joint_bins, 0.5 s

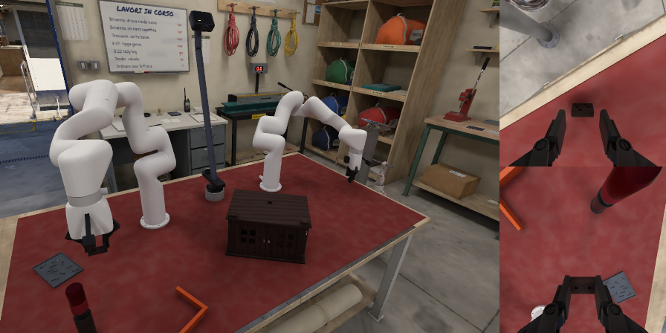R joints 20 -19 -51 131 -17 63 -14, 389 -566 218, 1 0 -100, -14 -99 0, 32. L joints 53 -46 -115 116 -53 55 25, 244 803 49, 0 0 -100, 85 -53 0, 47. Camera 1110 -556 762, -74 52 -42, 55 83 5

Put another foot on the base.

136 113 175 149 133 130 204 59 128 128 128 128 128 128 128 135
